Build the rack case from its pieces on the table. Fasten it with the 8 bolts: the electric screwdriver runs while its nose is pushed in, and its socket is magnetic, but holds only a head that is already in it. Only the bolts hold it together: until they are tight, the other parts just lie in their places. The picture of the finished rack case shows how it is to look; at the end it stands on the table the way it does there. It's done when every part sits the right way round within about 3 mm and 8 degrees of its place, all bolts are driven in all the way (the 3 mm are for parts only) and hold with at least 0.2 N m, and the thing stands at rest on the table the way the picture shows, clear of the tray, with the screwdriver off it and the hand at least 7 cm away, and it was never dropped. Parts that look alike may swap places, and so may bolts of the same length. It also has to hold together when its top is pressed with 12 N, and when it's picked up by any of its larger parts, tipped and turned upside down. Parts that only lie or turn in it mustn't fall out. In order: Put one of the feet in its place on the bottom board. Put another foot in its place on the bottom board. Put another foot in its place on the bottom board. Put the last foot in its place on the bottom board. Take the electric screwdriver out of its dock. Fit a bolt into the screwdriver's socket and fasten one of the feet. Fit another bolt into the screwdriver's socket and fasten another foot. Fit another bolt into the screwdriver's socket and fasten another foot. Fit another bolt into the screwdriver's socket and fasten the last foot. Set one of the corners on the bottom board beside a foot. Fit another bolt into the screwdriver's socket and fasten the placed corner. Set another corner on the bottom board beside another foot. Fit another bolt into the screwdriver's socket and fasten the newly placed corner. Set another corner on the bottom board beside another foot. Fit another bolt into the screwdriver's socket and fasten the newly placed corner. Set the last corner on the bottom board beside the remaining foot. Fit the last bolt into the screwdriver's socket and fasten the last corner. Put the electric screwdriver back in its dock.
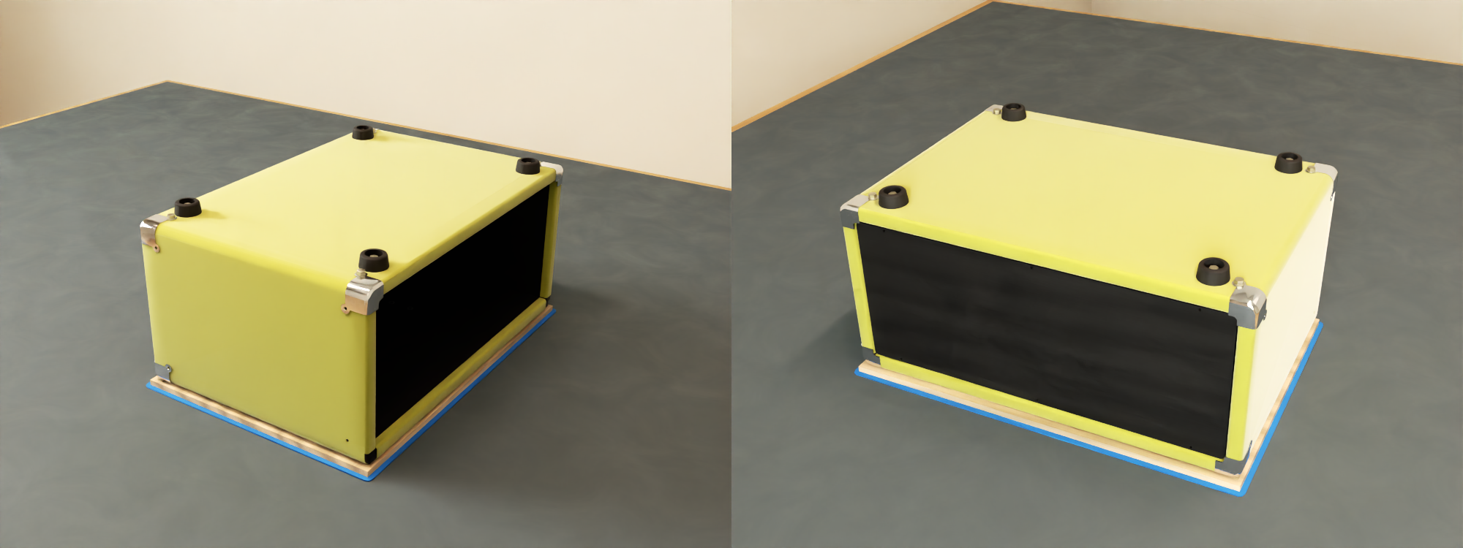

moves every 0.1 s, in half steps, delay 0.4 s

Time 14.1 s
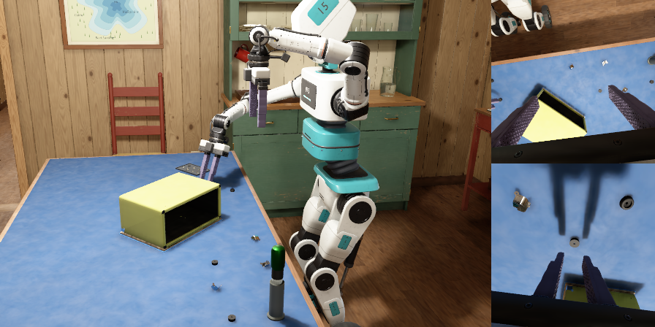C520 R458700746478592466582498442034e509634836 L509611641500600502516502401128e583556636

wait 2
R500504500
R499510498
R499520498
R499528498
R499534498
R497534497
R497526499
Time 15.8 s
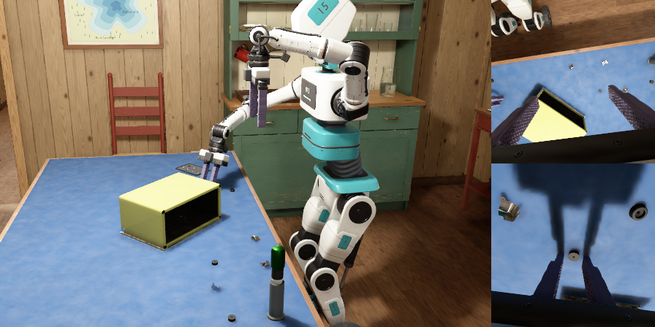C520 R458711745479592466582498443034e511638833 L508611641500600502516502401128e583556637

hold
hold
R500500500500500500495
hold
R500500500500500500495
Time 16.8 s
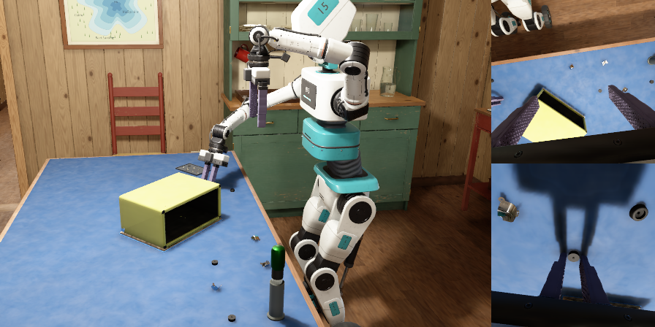C520 R458711745479592466582498443024e511639833 L508611641500600502516502401128e583556637

R500500500500500500495
R500500500500500500504
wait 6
R500494500
R500486500
R500480500
R500478500
R500478500
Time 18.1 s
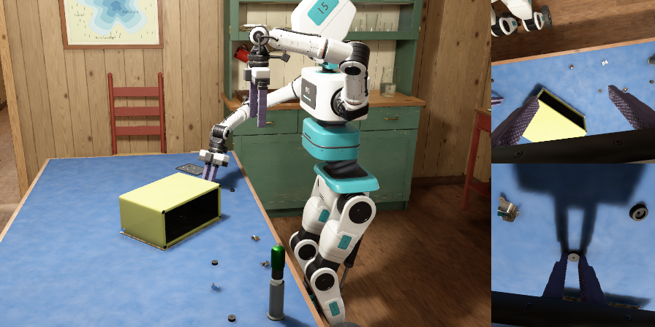C520 R458711745479592466582498443020e511638833 L508611641500600502516502401128e583556637

R500484500
R500492500
hold
hold
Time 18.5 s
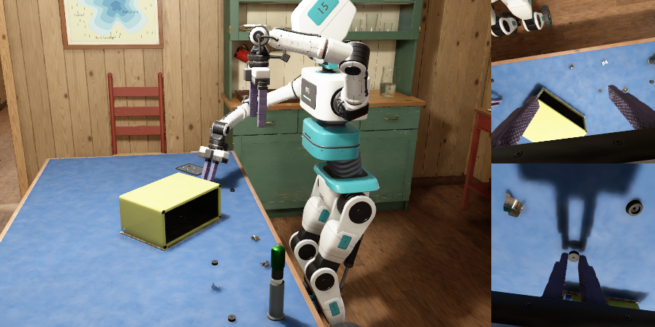C520 R458706745479592466582498443020e510637834 L508611641500600502516502401128e583556637

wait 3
L501500497
L506500493501498502500
L512498486501494502500
L515498480502492504500
L521498473502490504500
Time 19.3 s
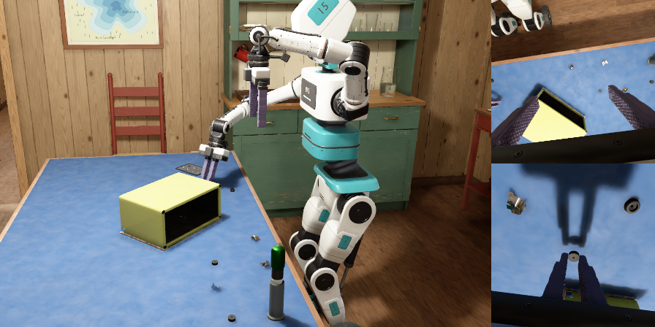C520 R458705745479592466582498443020e510636834 L509611641500600502516502401128e583556636

L528500468504488505500e536512487
Re496494500 L531502465505488507500
R500498500 L534504463507486506500
L539512464507484506500e547530478
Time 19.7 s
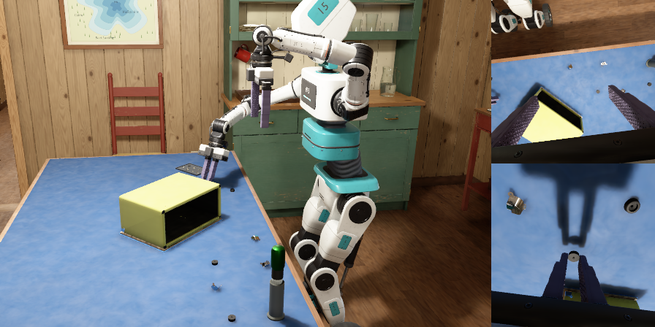C520 R458705745479592466582498443020e510636834 L511610638498600503520503402128e588558634

L540520465509484507500
L538524468511486506500e548544475
L535534474514488507500
L528542484514488507500e542560475
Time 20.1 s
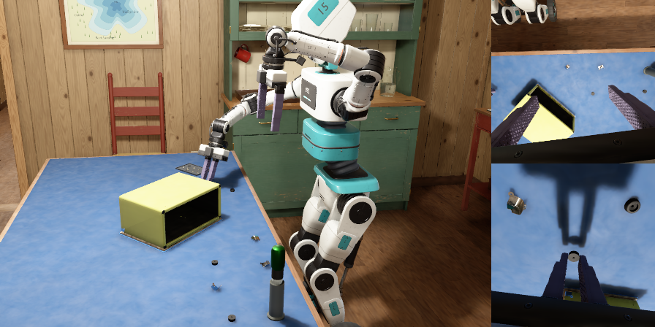C520 R458705745479592466582498443020e510635834 L518611630493599507530509405128e598564629

L522550495516490506500
L513552505518496505500e521572478
L502556519519500505500
L489556531518502505500
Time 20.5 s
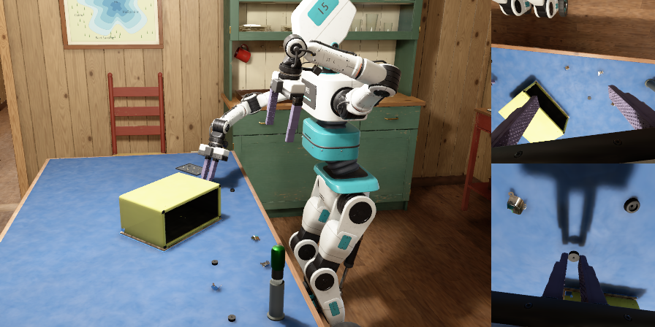C520 R458705745479592466582498443020e510635834 L526617624485598515539520410128e609576623

L479554546516508506500
L467548560515514504500
L459544572513518505500e453576492
L453542583511522504500e446564497
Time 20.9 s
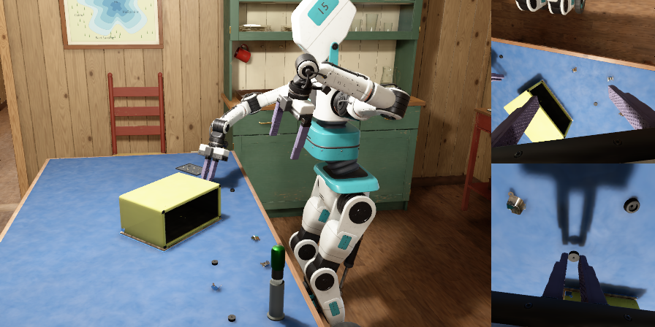C520 R458705745479592466582498443020e510635834 L527629626480594528540534415128e611595618

L449534594507526506500e433554501
L447526604503532507500e420548506
L450522607499534507500e416536512
L455516609494536507500e414518518
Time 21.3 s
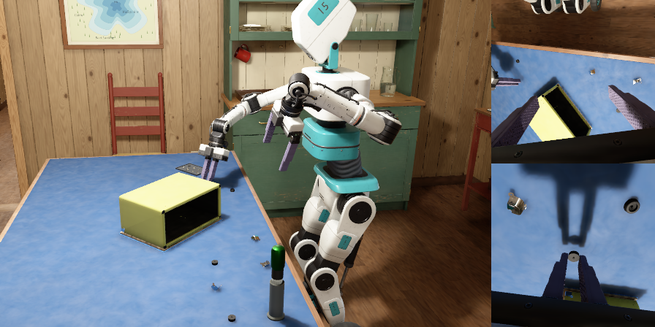C520 R458704745479592466582498443020e510634834 L519639641480589540529545415128e601610617

L460510609491538508500e413508520
L465506606487538510500e414496524
L475502598483536512500e420488526
L482498590481534512500e426478530
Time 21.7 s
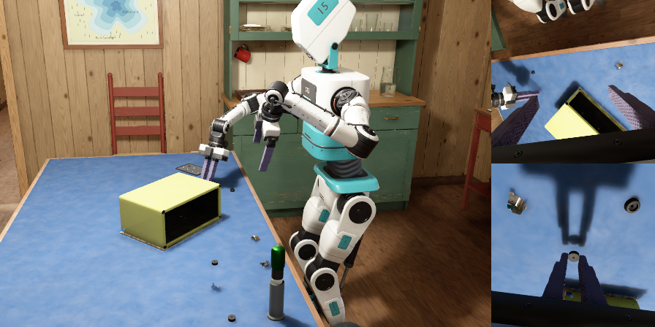C520 R458705745479592466582498443020e510635834 L509645664486588545506546411128e582618619

L486498583481532511500e431472532
L490498572481530511500e440468533
L493498560481528511500e450468530
Re499504498 L495498550482524510500e457466527
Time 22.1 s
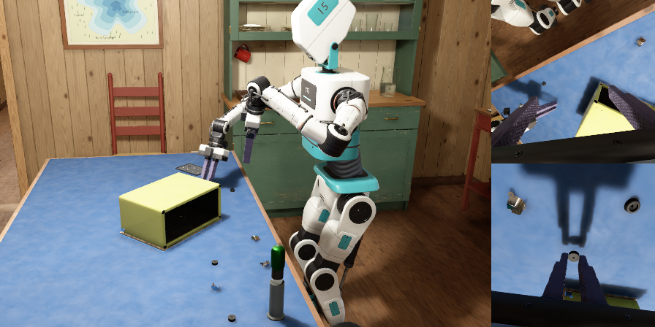C520 R458705745479592466582498443020e510635834 L503646687492593537477534409128e563616626

L498500540482520510500e464468527
L498498531484518509500
L498496525488514507500e478474520
Re497506499 L502500519491510504500
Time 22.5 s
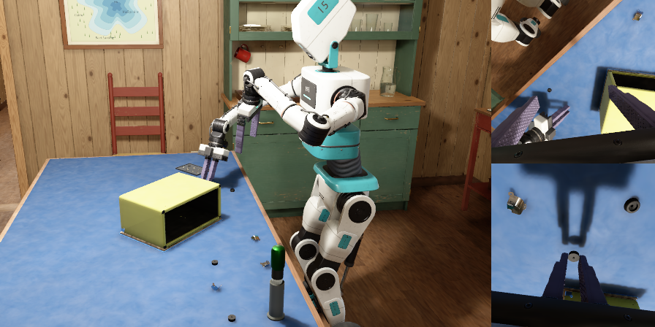C520 R458705745479592466582498443020e510635834 L501646702492597524454517413128e551608633

L500500511493506503500e491484510
Re494510502 L500502504496504502500
hold
hold
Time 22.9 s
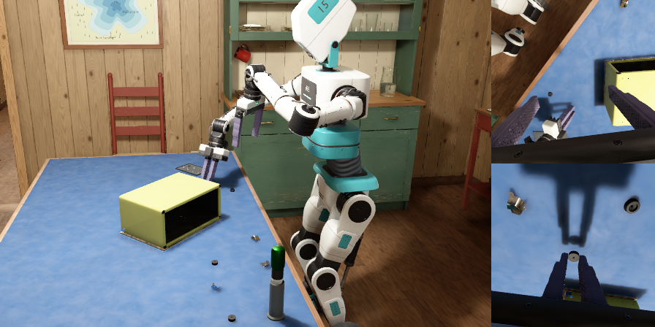C520 R458704745479592466582498443020e510634834 L500645708488598514443504418128e545603638

L500502500
hold
hold
hold
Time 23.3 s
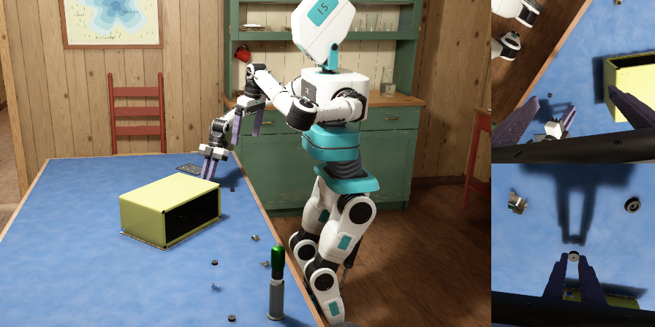C520 R458704745479592466582498443020e510635834 L501646709487599511441502419128e545601638

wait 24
L500500500500500500460
R502496499497504499500 L498500505504498500460
R506488498493508494500 L494502511511496500460
R513478494484514487500 L490504522523494497500
R520468491475520482500 L486506532535490496460
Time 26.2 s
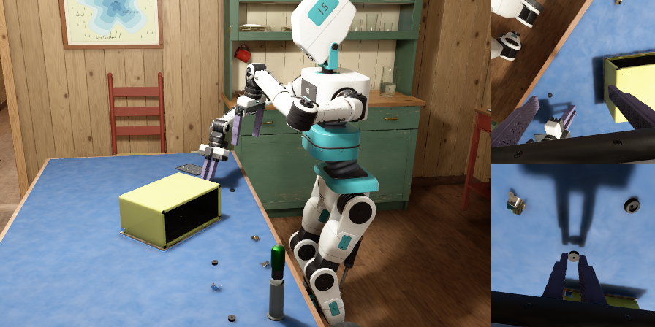C520 R458705745479592466582498443020e510635834 L501646709487599511441502419128e545601638

R524460490467526475500 L483504542546488495460
R528452488462530468500 L480504550555486491460
R528450488460532463500 L479504553558486488460
R528452488461530460500 L481504552560486487460
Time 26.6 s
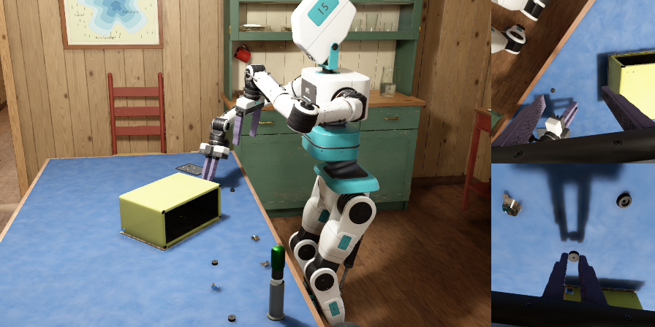C520 R460701744482590460577487437020e511636838 L499646713488597523444513418088e547606636

R526452489462528458500 L483504547555488487465
R526452489463526455500 L485504541548490486500
R526454491465524454500 L490504533536494489500
R525456492466522452500e521512519 L495504524525496493500
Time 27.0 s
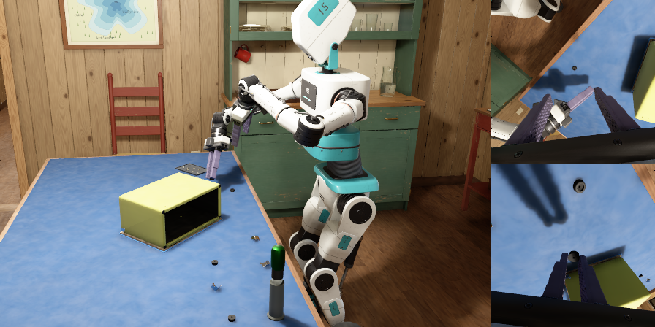C520 R466691743491579439553452430020e516639847 L494646725491580559455549426056e553618632

R525456492467520449500 L497502514514498496500
R525454493469516448500
R525454493471514447500
R525452492472510445500 L503500501500500500500
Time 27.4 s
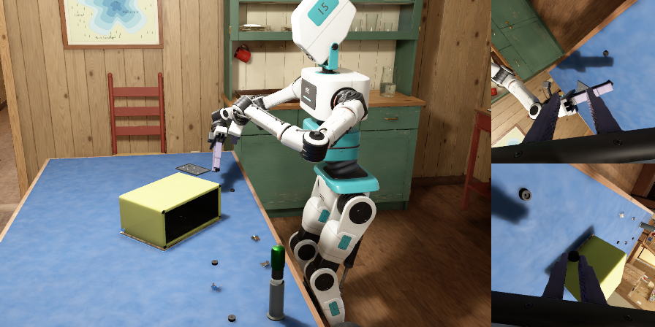C520 R471682741501561421518422440020e521642852 L491646733493558581465575444034e557627632

R527450493473506442500
R527450493475504441500 L500500500
R527448493477502442500
R528446494477500442500
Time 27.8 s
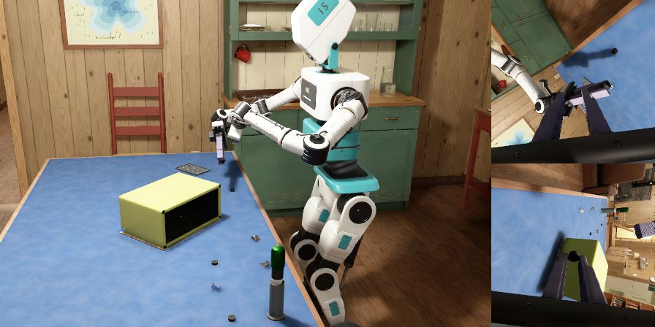C520 R477672740511539408476411460020e525646853 L491646735493555583467578446032e557628633

R526448495479496446500
R524454496482494453500e502508495
R519462498489494464500
R513474499492496475500
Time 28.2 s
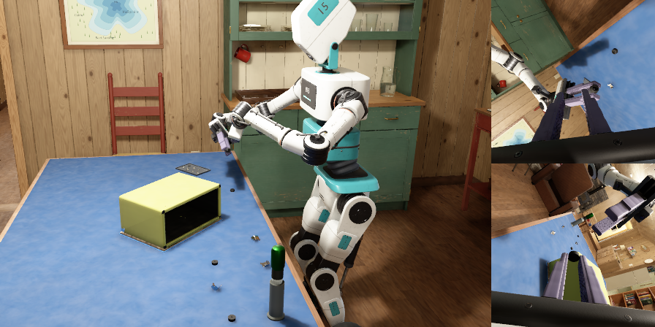C520 R483661738520514403438425477020e527650852 L491646735493555584467578446032e557628633

R508486499494498485500
hold
R500498500
R500500500
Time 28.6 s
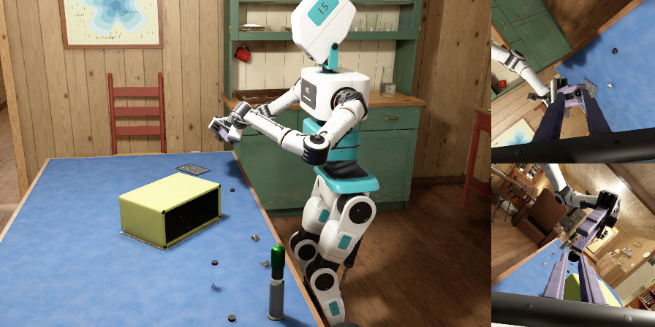C520 R489652737525496403417447481020e528651851 L491646735493555583467578446032e557628633

hold
hold
hold
hold
hold
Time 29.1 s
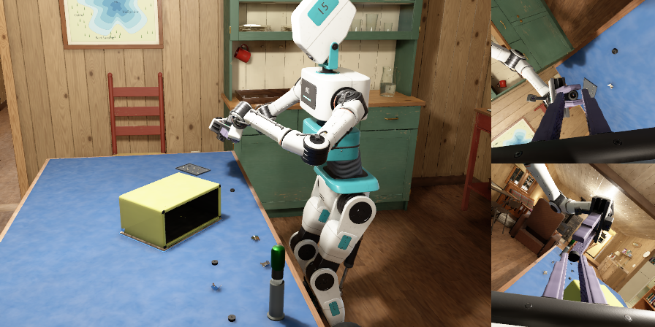C520 R489651737525493403415450482020e528652851 L491646735493555583467578446032e557628633

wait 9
L500504504
L500506509
L499510513497498499500
L500512515
L500510515497500499500
L499508513
L500506509
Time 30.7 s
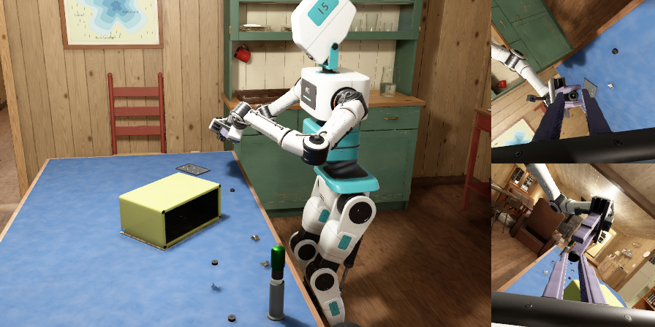C520 R489651737525493403415450482020e528652851 L491647736493555583467577446032e556628633

L501504506
hold
L501502502
L500502500500500500495
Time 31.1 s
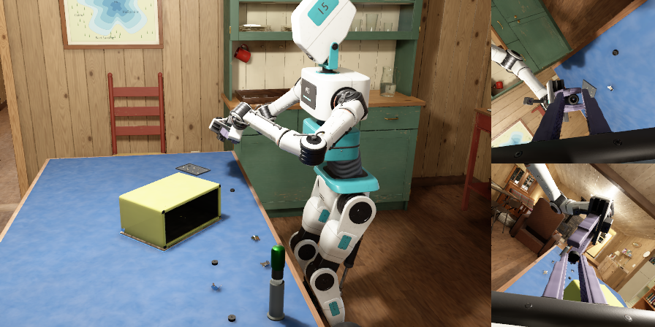C520 R489651737525493403415450482020e528652851 L491649739493556582467577445032e554629635

L500500500
L500500500500500500495
hold
hold
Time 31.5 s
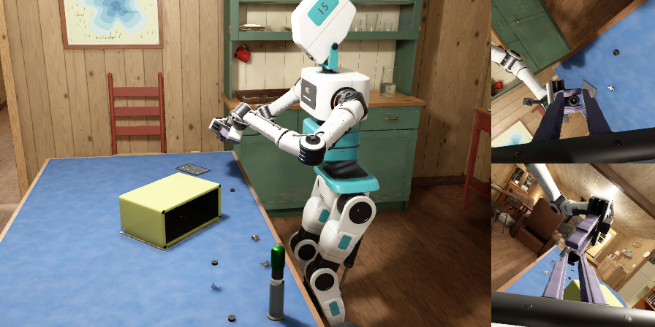C520 R489651737525493403415450482020e528652851 L491650740493556582468577445032e554629635

L500500500500500500495
hold
L500500500500500500495
hold
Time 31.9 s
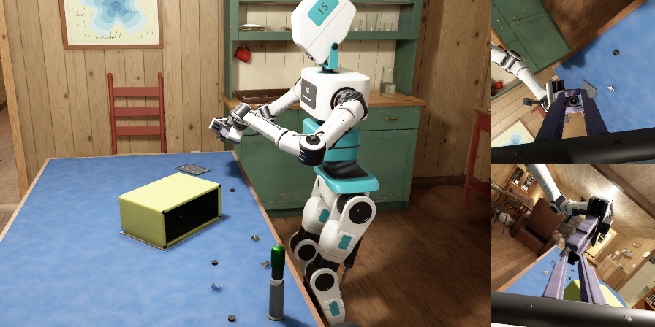C520 R489651737525493403415450482020e528652851 L491650740493556582467577445027e554629635

L500500500500500500495
hold
L500500500500500500495
hold
L500500500500500500495
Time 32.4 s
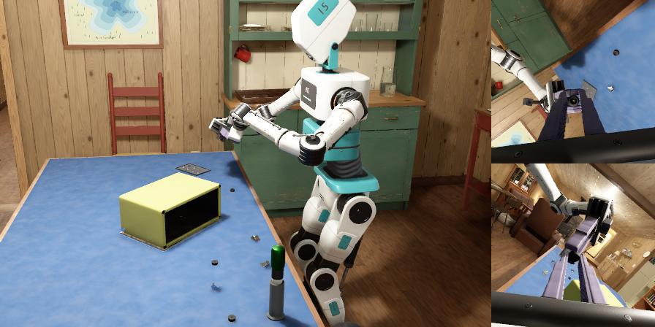C520 R489651737525493403415450482020e528652851 L491650740493556582467577445020e554629635

L500500500500500500504
hold
hold
hold
hold
hold
R500500500500500500515
R500500500500500500512
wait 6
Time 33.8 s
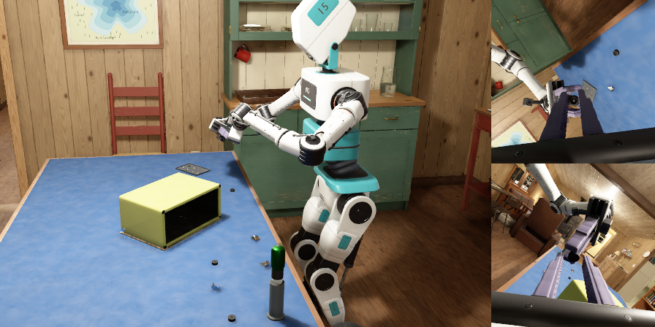C520 R489651737525493403415450482035e528652851 L491650740493556582468577445019e554629635

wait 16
R498500505
R497500514e505504502 L499500498
R494500527e513508505 L499496494
R491502539 L502492488
R488502547 L499492477499496494500
R488502547 L492494462497494488500
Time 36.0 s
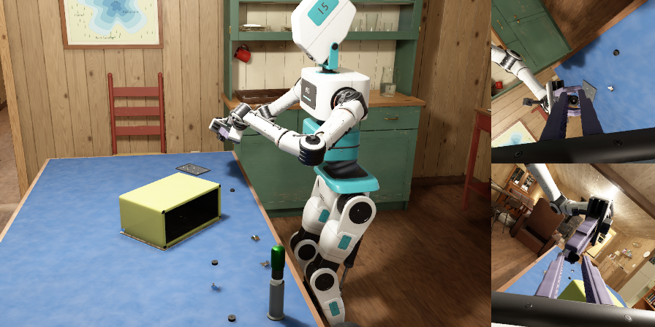C520 R489651738525493403415450482032e529652851 L491650740493556582467577445019e554629635

R491502539 L485502445491488480500
R494502527 L478510433489482470500
R497500512 L472520425485474461500e492470497
R497500503 L467526418481470456500
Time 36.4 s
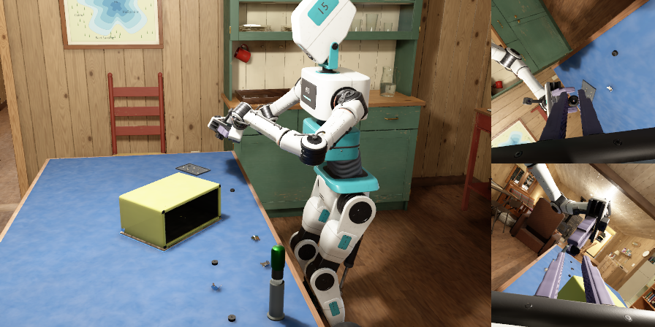C520 R487652747525493403415450482032e531652855 L491648736493557582471578444019e556628633

R500500500 L464526417478466455500
L466524421478464453500
L467524425476460456500
L466526427475458458500
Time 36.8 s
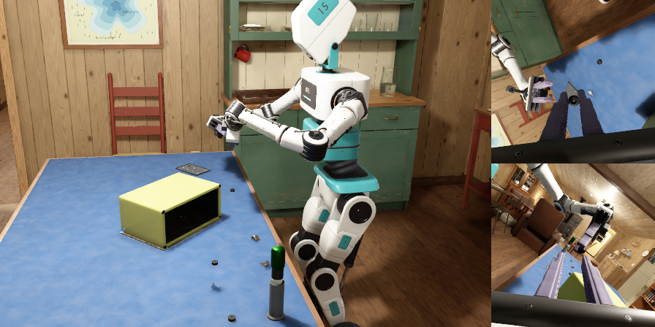C520 R486652752525493403415450482032e532651856 L485652720496565576500576435019e554622633

L469526428474458461500
L471528432473458464500
L473534438474456465500
L477538442472454466500
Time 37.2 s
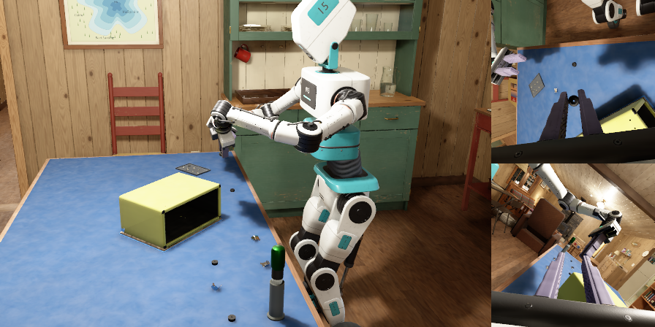C520 R486652752525493403415450482032e532651856 L478658702501577563544557430019e548616636

L481540451474458470500
L484540463477464477500e478488525
L490534476482472484500
L494524485487480490500
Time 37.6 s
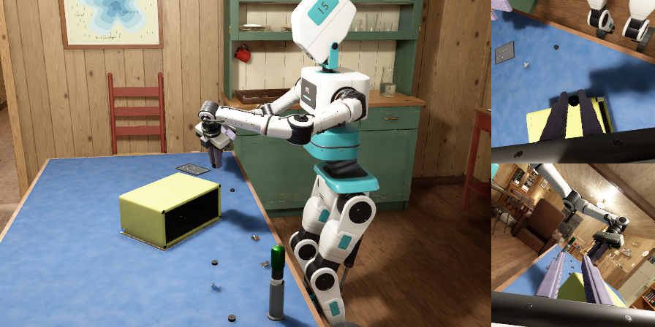C520 R486652752525493403415450482032e532651856 L472666686506587549578526443019e541613642

L499514492491490495500
hold
hold
hold
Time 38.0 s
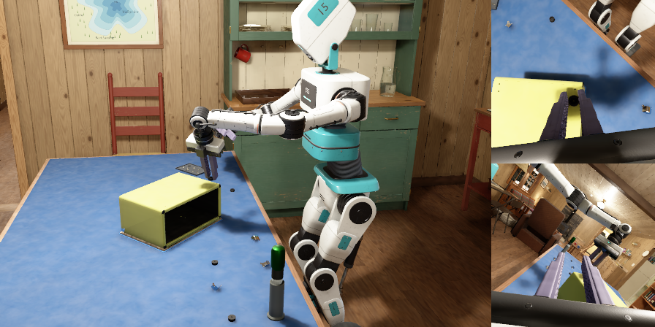C520 R486652752525493403415450482032e532652856 L469674678511592538593505463019e537611647

hold
hold
hold
hold
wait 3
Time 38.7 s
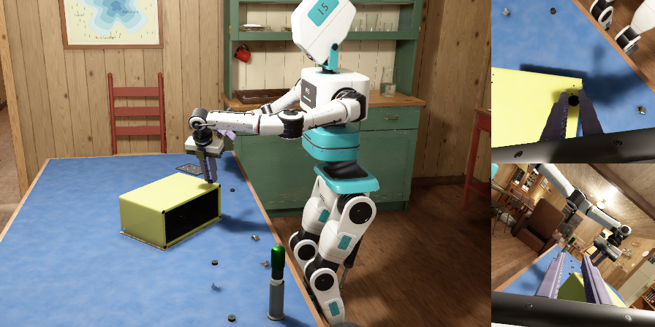C520 R486652752525493403415450482032e532652856 L469676677511593536594503465019e537611647

L501502502500500500507
L500504504
L501504506
L502508510
L503510512
L502512510
L501512508
L501510506
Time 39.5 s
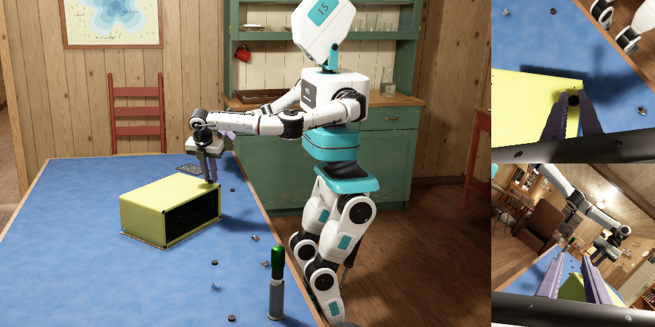C520 R486652752525493403415450482032e532652856 L469677679511593536594503465019e537612647

L499508503
L500506500
L500504500
hold
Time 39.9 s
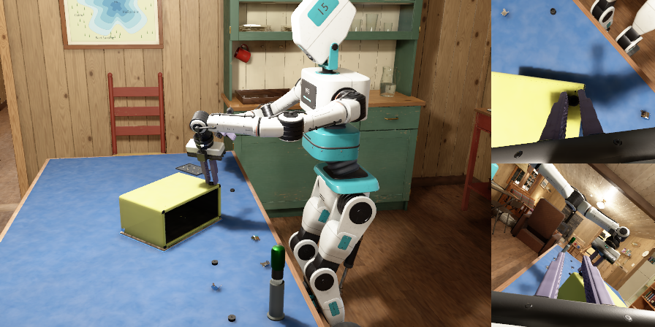C520 R486652752525493403415450482032e532652856 L470679681511593536594503465019e537613647

L500504500500500500515
L500504500500500500512
hold
hold
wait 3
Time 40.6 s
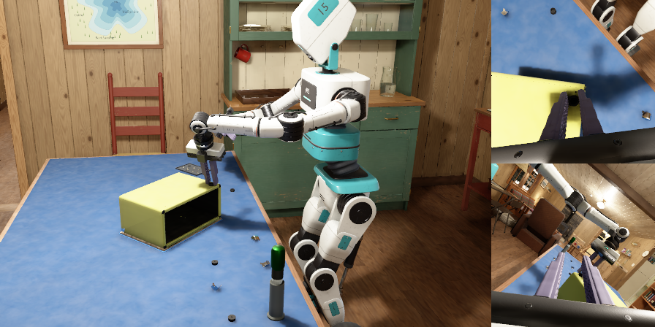C520 R486652752525493403415450482032e532652856 L470680681511593536594503465019e537614647

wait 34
R500500500500500500505
R500508500504500500500 L500496500
R502520499513498501500 L502486499
R506540498525496502500 L500476500
R510558498538494503497 L500472500
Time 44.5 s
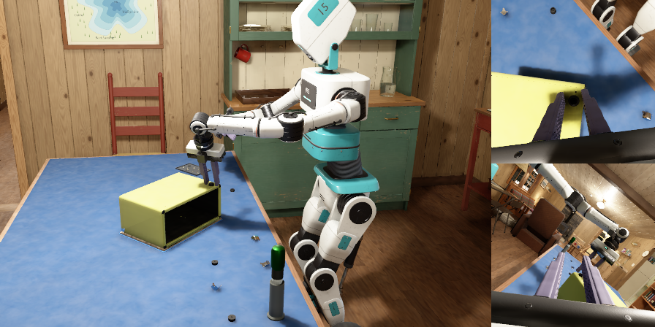C520 R486652752525493403415450482032e532652856 L470680681511593536594503465031e537614647

R511574500552494504500 L500474500
R509584500561494506507 L500478500
R508588503566494506500 L500486500
R507588506569494507500 L500494500
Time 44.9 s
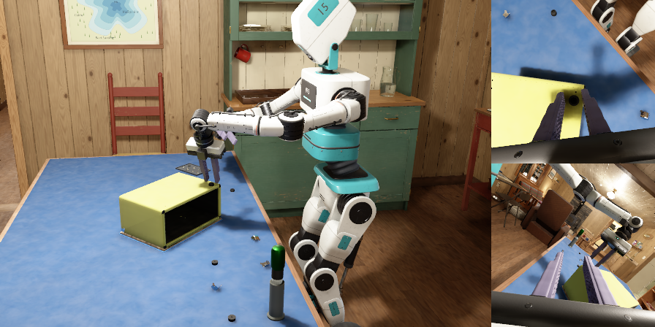C520 R487660751528511405417453471037e529648857 L470676681511593536594503465031e537612647

R506588508567496508500
R505588511567498508500e454462454
R505582511563498510500
R503572512554500509500
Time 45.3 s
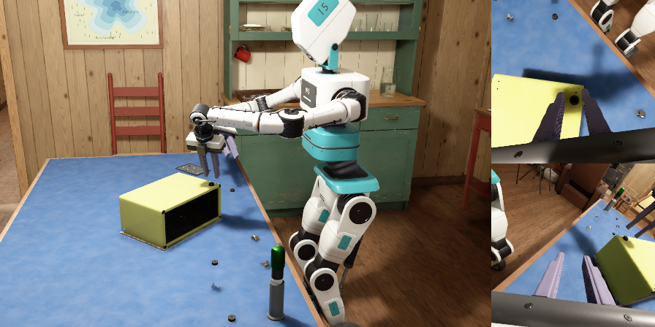C520 R489678752530555422420470448034e521639855 L470672681511593536594503465031e537611647

R502558510541500509500
R499540507527500506500
R500522504515500504500
R501508502507500501500
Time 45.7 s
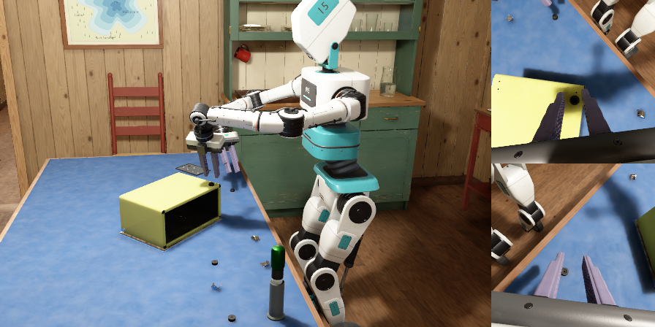C520 R490695754527586456422492438034e512633844 L470672681511593536594503465031e537610647

hold
hold
hold
hold
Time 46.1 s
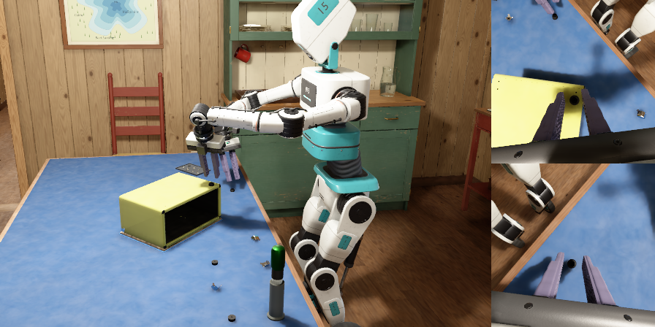C520 R490701756524592468423498437034e510633838 L470672681511593536594503465031e537610647

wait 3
R500506500
R500514500
R499522498
R499530498
R500534500
R500534500
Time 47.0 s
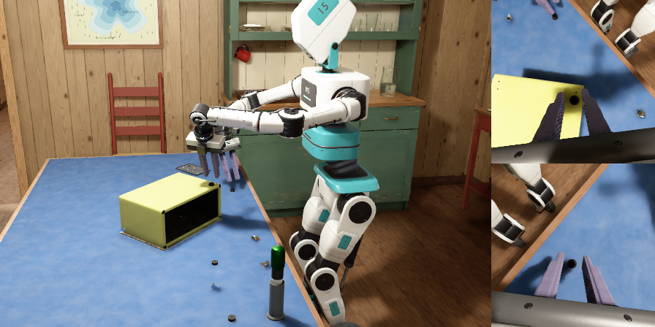C520 R490702755524592468423498437034e510633838 L470672681511593536594503465031e537610647

R499526498
R502518499
R500510500
R500506500
